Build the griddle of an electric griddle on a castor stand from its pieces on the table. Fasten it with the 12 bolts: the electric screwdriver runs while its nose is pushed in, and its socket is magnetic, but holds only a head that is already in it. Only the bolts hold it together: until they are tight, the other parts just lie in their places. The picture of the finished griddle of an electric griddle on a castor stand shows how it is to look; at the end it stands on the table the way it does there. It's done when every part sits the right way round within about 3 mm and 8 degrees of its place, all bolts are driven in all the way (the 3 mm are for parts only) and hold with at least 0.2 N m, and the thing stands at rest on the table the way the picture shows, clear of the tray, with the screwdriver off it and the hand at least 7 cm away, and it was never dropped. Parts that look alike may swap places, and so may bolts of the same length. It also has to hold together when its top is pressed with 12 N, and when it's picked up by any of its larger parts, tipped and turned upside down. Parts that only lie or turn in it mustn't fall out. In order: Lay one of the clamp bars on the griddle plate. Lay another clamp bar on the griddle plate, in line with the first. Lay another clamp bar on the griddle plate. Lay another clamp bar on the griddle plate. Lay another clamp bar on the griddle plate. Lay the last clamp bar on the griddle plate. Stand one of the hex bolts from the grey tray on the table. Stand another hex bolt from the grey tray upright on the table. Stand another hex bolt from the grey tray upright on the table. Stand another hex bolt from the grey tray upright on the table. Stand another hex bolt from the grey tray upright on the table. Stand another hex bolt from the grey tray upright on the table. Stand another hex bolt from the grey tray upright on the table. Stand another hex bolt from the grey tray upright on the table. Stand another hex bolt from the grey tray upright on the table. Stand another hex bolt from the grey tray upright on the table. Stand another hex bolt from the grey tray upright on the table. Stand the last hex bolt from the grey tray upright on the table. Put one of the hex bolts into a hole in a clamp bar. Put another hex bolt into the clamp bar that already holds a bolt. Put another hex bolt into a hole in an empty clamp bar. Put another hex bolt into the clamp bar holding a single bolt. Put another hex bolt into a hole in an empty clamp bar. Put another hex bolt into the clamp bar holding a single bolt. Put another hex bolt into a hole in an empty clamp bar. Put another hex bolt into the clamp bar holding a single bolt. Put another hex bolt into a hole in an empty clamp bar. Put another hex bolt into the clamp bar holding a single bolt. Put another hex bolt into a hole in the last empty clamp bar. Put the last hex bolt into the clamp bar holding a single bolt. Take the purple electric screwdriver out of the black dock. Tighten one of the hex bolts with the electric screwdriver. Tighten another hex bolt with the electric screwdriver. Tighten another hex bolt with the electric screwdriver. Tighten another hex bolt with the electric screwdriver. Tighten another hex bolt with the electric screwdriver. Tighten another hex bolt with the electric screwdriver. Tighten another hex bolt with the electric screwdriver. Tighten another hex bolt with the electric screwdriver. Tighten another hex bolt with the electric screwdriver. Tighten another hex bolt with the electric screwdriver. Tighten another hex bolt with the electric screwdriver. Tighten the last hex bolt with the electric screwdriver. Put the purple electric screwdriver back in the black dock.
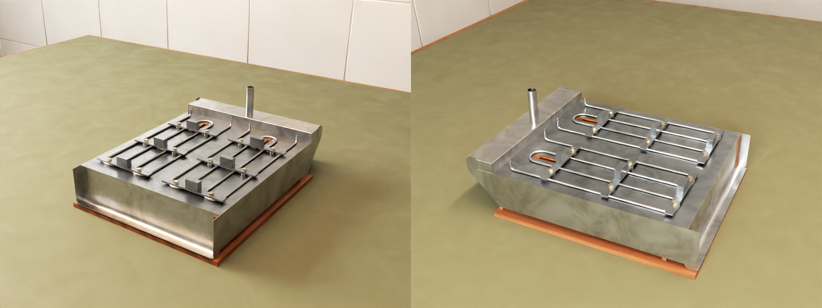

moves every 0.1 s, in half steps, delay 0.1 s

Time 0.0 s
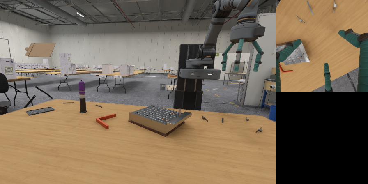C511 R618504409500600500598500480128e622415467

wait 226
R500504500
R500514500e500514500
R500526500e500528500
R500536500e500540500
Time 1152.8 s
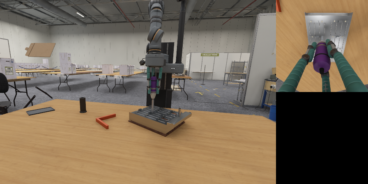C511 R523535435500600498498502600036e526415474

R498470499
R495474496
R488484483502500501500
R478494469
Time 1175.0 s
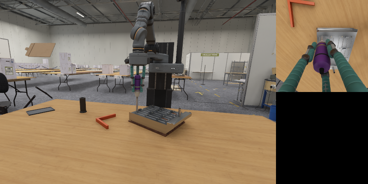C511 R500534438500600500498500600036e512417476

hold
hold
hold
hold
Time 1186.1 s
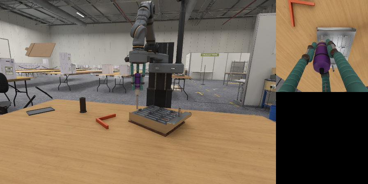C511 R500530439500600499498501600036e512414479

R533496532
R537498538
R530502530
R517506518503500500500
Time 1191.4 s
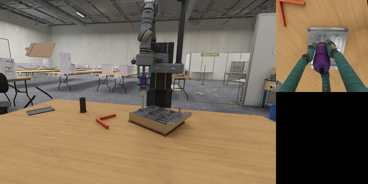C511 R509534447499600499498501600036e517412481

hold
hold
hold
R500506500
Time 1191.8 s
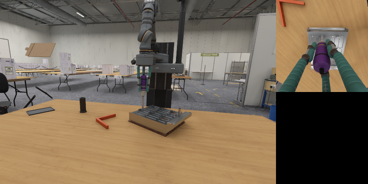C511 R509534447499600499498501600036e517412480

hold
hold
hold
R500506500
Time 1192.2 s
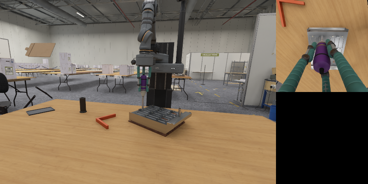C511 R509534447499600499498501600036e516412480

hold
hold
R500506500
hold
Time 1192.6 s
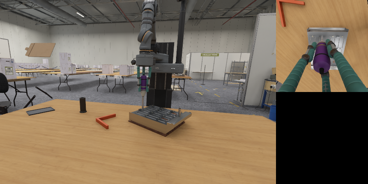C511 R509535447499600499498501600036e516412480

hold
R500506500
hold
hold
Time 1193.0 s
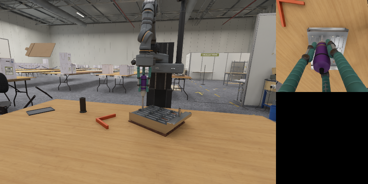C511 R509535447499600499498501600036e516412480

R500506500
hold
hold
R500506500
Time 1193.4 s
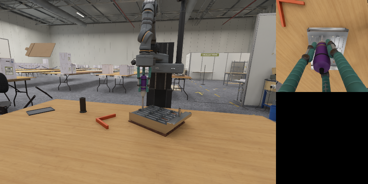C511 R509535447499600499498501600036e516412480

hold
R500506500
hold
R500506500
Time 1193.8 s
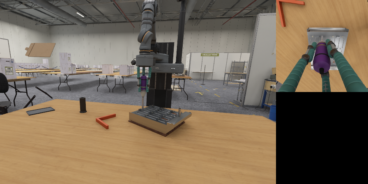C511 R509535447499600499498501600036e516412480

hold
R500506500
hold
R500506500
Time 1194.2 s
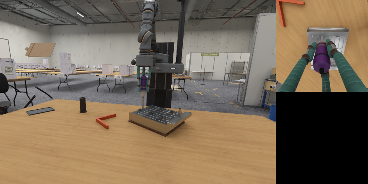C511 R509535447499600499498501600036e516412480

hold
R500506500
hold
hold
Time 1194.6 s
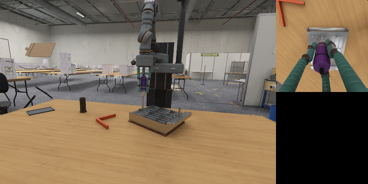C511 R509535447499600499498501600036e516412480

hold
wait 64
R500502500
R500488500e497486498
R500474500e495472496
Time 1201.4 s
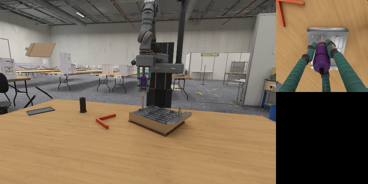C511 R509535447499600499498501600036e516411480

R498470499e496468495
R500476500
hold
hold
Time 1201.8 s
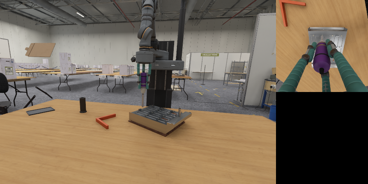C511 R509530447499600499498501600036e516407479

hold
hold
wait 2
R499496502
R499490502
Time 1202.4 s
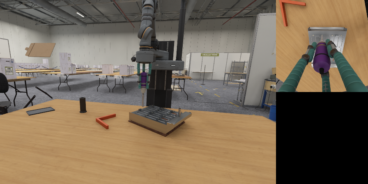C511 R509530447499600499498501600036e516407480

R502484501
R505476504
R513476510
R526486519
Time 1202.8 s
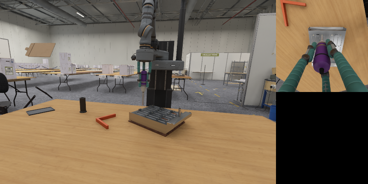C511 R509527448499600499498501600036e517405482

R537496528501500498500
R542498531
R540500530
R529506522
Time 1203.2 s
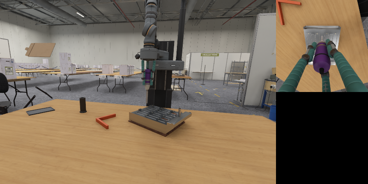C511 R517525454500600499498501600036e522401485

R516508512
R506506505
R502504501501500498500
hold
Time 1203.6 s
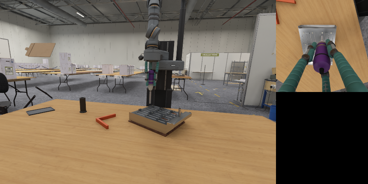C511 R520527456500600499498501600036e523401485

hold
hold
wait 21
R499498502
R494504505
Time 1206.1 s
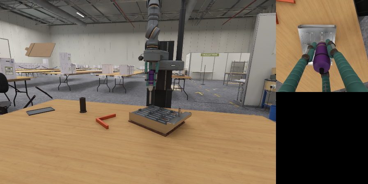C511 R520527456500600500498500600036e523402484

R486510509
R484514511
R487512510501500498500
R492508507
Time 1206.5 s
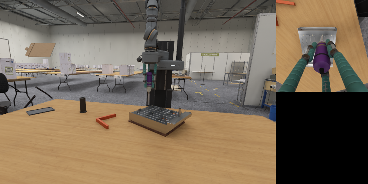C511 R517531458501600500498500600036e520403483

R499504502
R500502500
hold
hold
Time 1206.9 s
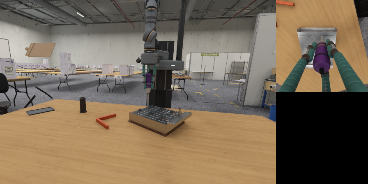C511 R517532458501600500498500600036e520404482

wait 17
R502498501
R503498502499500502500
hold
R502496501
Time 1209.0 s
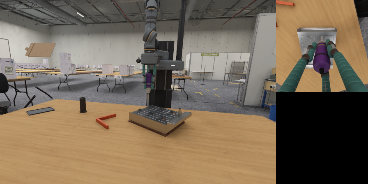C511 R517532459500600500498500600036e520404482

hold
hold
hold
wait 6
R500502500
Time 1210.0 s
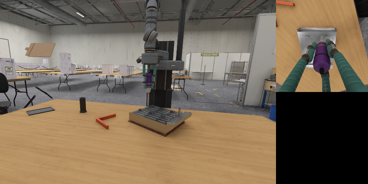C511 R518531458500600500498500600036e520404482

R500508500
R500510500e501512498
R500510500
R500498500
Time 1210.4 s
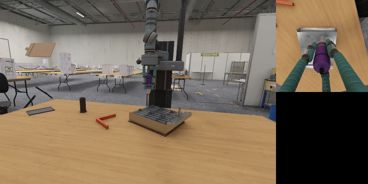C511 R517534459501600500498500600036e520406482

hold
hold
hold
hold
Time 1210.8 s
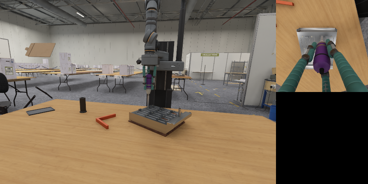C511 R517533458501600500498500600036e520406482

hold
hold
hold
hold
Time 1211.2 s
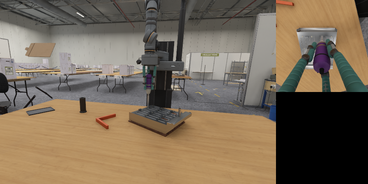C511 R517533458501600500498500600036e520405482

hold
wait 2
R502498501
R503498500499500502500
R504500501
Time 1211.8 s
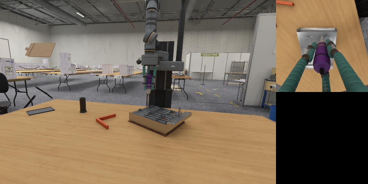C511 R518533458500600500498500600036e521405482

R504500498
R503500500
R502500501502500501500
hold
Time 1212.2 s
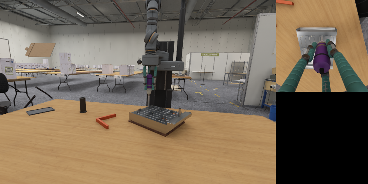C511 R518534458500600500498500600036e522406481

hold
hold
R499500502
hold
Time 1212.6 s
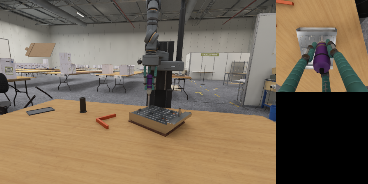C511 R518534458500600500498500600036e522406481

R500500500
hold
hold
hold
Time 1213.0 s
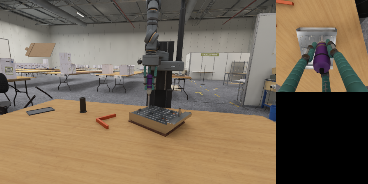C511 R519534458499600500498500600036e522406481

hold
hold
hold
hold
hold
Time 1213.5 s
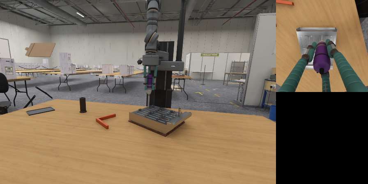C511 R519534458500600500498500600036e522406481

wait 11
R500502500
R500504500
R500506500
hold
hold
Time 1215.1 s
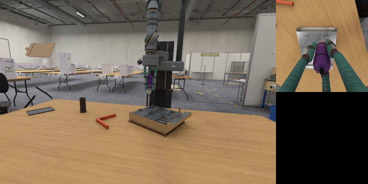C511 R519534458499600500498500600036e522406481

R499504502
hold
R500506500
hold
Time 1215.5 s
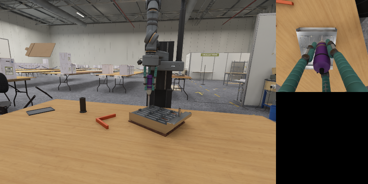C511 R519534458500600500498500600036e522406481

hold
hold
R499506502
hold
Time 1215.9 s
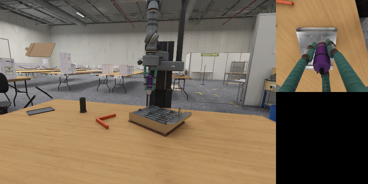C511 R519534458499600500498500600036e522406480

hold
R500506500
hold
hold
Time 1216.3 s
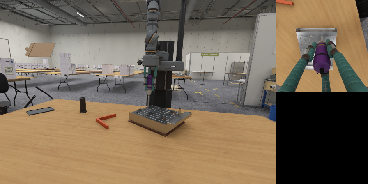C511 R519535458499600500498500600036e522406480

hold
R500506500
hold
hold
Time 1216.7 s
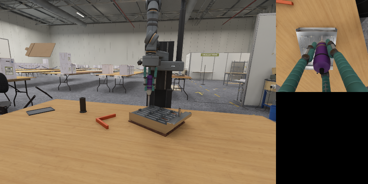C511 R519535458499600500498500600036e522407480

R497506500500500500500
hold
hold
hold
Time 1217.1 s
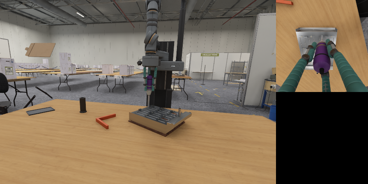C511 R518535458500600499498501600036e521407480

R500506500
hold
hold
hold
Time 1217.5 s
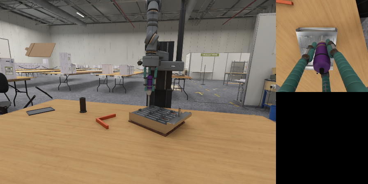C511 R519535458499600500498500600036e522407480

R500506500
hold
hold
R498506499
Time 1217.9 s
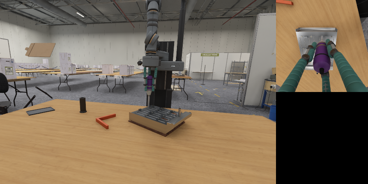C511 R519535458499600500498500600036e522407480

hold
hold
R500506500
hold
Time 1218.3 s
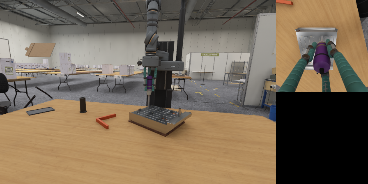C511 R519536458499600500498500600036e522407479

hold
hold
hold
hold
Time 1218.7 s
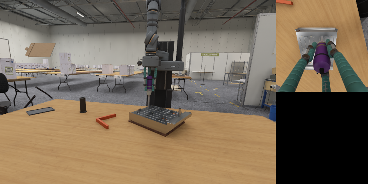C511 R519536458499600500498500600036e522407479

hold
hold
R500508500
hold
